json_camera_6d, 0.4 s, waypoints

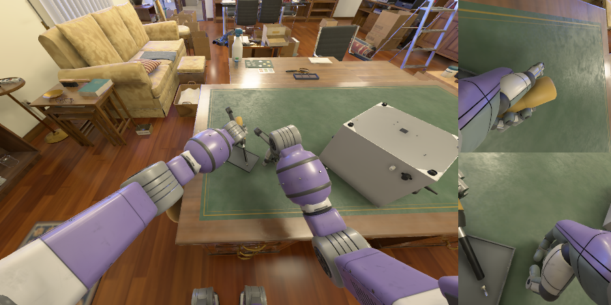R 153 47 635, -32 66 68, 67 -35 66, 1, tips 17 35 106, 18 59 108, 7 43 74, -10 40 66. L 88 -124 711, 71 -38 59, 54 -24 -81, 0, tips 66 -95 79, 21 -32 78, 5 -27 63, -11 -27 54. Base. Head -2 51. Camera 534, 0 -63 -78
{"right": {"position": [0.153, 0.047, 0.635], "rotation": [-0.675, -0.660, 0.331, 0.667, -0.353, 0.656], "gripper": 0.001, "thumb": [0.017, 0.035, 0.106], "index": [0.018, 0.059, 0.108], "middle": [0.007, 0.043, 0.074], "ring": [-0.010, 0.040, 0.066]}, "left": {"position": [0.088, -0.124, 0.711], "rotation": [-0.453, -0.891, -0.034, 0.535, -0.242, -0.809], "gripper": 0.000, "thumb": [0.066, -0.095, 0.079], "index": [0.021, -0.032, 0.078], "middle": [0.005, -0.027, 0.063], "ring": [-0.011, -0.027, 0.054]}, "base": [0.000, 0.000, 0.000], "head": [-0.029, 0.890]}

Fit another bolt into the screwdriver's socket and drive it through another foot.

{"right": {"position": [0.154, 0.047, 0.634], "rotation": [-0.675, -0.660, 0.331, 0.667, -0.353, 0.656], "gripper": 0.002, "thumb": [0.017, 0.035, 0.106], "index": [0.019, 0.059, 0.108], "middle": [0.007, 0.043, 0.074], "ring": [-0.010, 0.040, 0.066]}, "left": {"position": [0.088, -0.121, 0.708], "rotation": [-0.454, -0.890, -0.032, 0.544, -0.249, -0.801], "gripper": 0.000, "thumb": [0.064, -0.095, 0.080], "index": [0.021, -0.032, 0.073], "middle": [0.005, -0.029, 0.061], "ring": [-0.011, -0.029, 0.051]}, "base": [0.000, 0.000, 0.000], "head": [-0.032, 0.889]}
